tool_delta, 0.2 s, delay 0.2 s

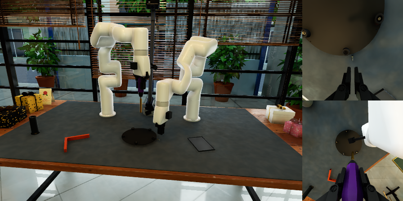R -51 196 958, 0 100 1, 63 1 -78, 29. L 64 457 947, -2 100 1, 57 0 82, 8. Camera 528, 0 29 96, 100 -2 0

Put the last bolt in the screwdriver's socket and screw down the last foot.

R500500499500500500471 L503499522499495500501
